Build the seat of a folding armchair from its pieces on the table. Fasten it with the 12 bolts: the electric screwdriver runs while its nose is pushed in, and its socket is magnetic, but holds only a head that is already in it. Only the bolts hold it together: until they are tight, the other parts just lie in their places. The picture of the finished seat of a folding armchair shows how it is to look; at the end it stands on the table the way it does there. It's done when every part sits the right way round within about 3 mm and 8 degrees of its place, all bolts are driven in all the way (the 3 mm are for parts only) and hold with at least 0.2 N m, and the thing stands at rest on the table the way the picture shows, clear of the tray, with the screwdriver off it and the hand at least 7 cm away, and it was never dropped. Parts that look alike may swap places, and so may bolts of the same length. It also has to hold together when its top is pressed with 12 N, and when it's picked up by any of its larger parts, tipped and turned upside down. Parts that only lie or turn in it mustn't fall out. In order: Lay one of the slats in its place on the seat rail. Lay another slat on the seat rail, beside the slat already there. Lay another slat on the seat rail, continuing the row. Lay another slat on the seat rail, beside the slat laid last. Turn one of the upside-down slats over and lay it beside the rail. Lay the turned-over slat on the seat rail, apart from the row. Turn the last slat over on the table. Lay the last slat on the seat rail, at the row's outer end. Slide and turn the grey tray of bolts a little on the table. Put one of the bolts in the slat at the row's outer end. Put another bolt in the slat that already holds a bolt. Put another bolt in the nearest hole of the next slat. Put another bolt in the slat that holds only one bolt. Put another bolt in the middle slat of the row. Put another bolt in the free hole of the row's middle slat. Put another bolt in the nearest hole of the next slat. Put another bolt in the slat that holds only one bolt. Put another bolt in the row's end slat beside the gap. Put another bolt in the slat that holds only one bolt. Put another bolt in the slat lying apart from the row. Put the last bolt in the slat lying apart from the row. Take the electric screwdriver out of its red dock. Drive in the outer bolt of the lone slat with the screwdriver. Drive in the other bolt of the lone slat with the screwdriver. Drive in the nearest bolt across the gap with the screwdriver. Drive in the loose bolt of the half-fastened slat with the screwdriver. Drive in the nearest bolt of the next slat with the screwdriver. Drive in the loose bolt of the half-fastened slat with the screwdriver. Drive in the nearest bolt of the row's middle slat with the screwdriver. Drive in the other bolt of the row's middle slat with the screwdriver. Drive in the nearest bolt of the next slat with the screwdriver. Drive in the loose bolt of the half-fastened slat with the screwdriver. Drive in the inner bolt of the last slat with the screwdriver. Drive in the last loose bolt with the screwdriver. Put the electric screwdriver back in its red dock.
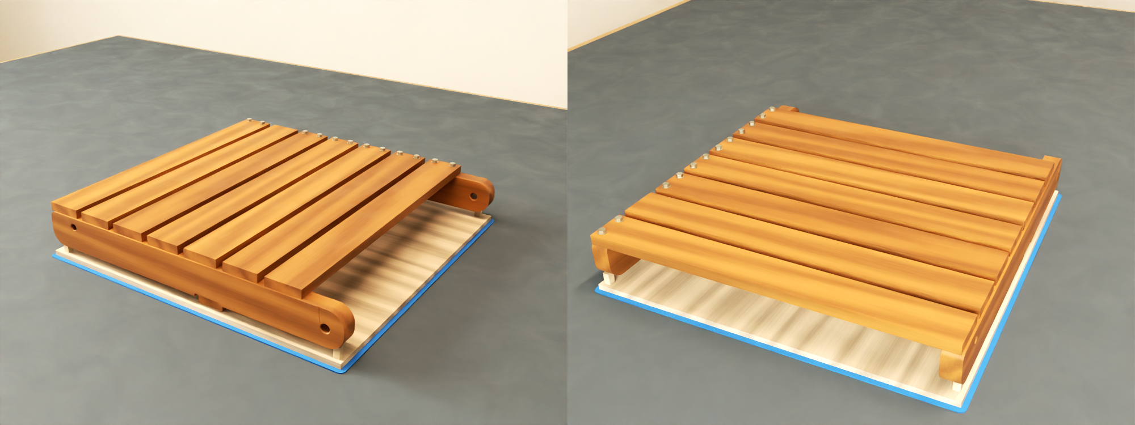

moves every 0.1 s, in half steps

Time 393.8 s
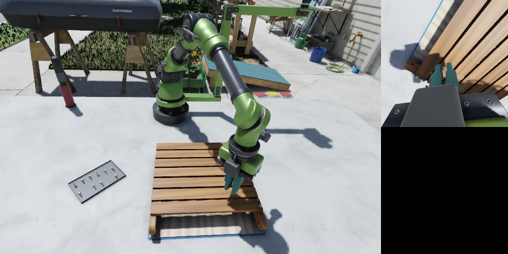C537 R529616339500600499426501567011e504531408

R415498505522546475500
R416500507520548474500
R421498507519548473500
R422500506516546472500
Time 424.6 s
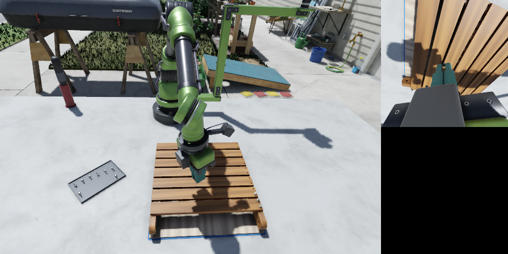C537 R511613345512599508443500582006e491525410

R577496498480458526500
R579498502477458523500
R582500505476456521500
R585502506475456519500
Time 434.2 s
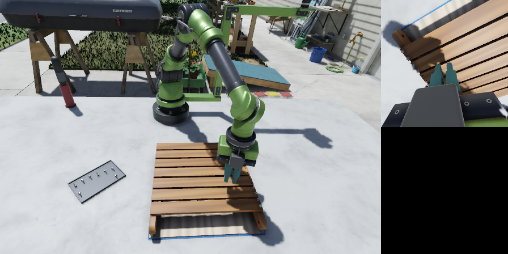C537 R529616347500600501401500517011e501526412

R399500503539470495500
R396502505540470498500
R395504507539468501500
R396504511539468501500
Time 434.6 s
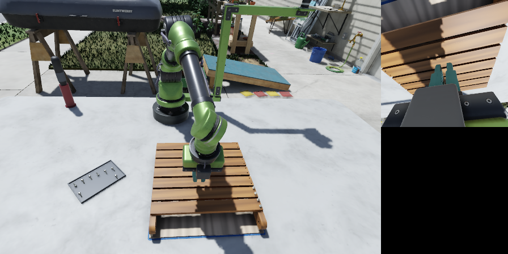C537 R507616348499596530400500494011e491533403

R396502515538470503500
R395504518538470508500
R393506519539470510500
R394508521539472510500
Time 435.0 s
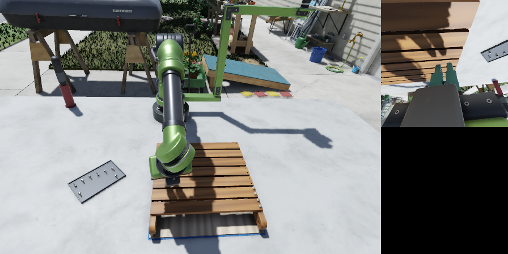C537 R484617352485583553404500473011e486542395

R394506521536472513500
R394504521534470514500
R394508521534470514500
R395514523533472517500
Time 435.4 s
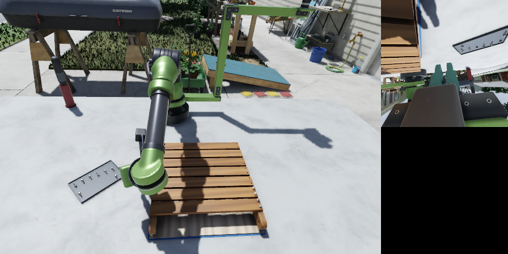C537 R461619356465565567412501453011e484551390

R395516524529474518500
R397518524527476517500
R400522525524478516500
R408530523519482514500
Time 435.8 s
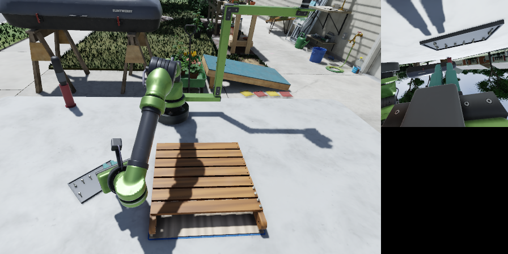C537 R439623362447547570421501439011e482556388

R422538520510488509500
R442538516504494505500
R467534509
R487524505
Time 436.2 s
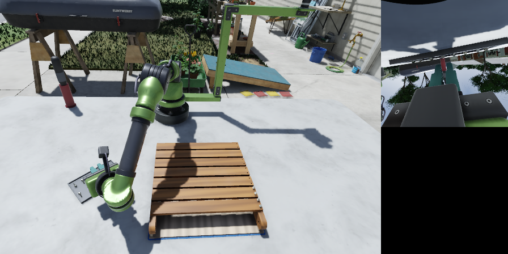C537 R429631364442543570423500436011e477561386

R496512502
R500504500
Re494498500
hold
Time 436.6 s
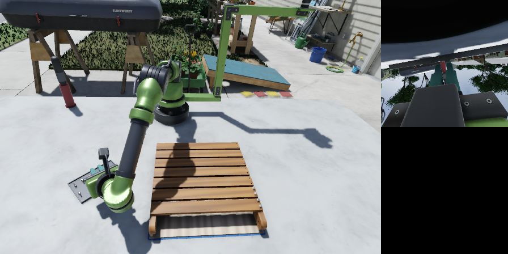C537 R429632365442543570423500436011e476562386

hold
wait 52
R498502501
R498506501
R498512501
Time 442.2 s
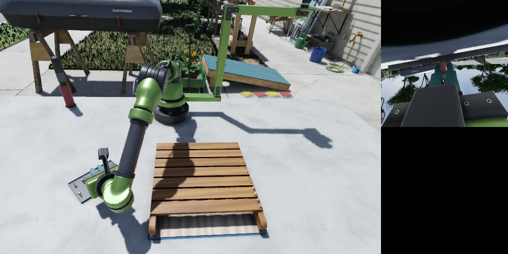C537 R428632365442543570423500436011e476562386

R500512500
R500510500
hold
hold
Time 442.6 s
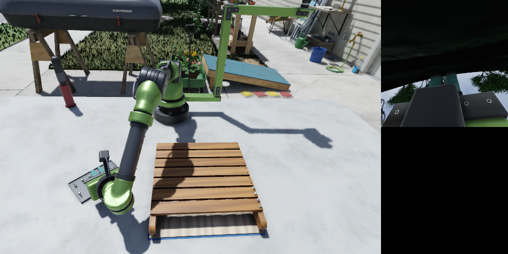C537 R428634365442543570423500436011e475563386

R500500500500500500489
hold
hold
hold
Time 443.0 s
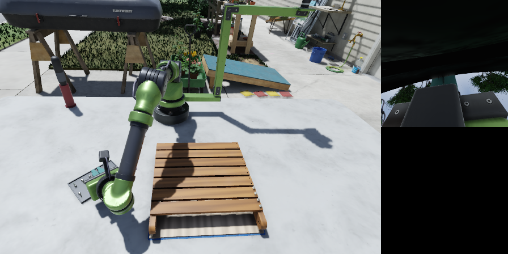C537 R428634365442543570423500436006e475563386

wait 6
R500498500
R503490501
R510476498
R533462491497502499500
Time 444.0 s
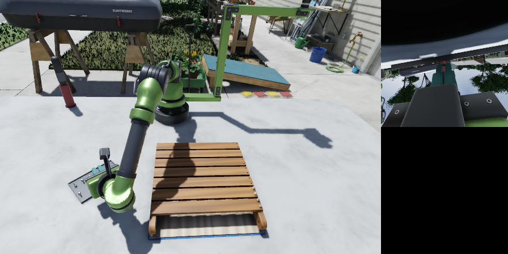C537 R430631364443543570423500436006e476561386

R558452482494506496500
R580454479487512490500
R595460478480518484500
R605468477475524482500
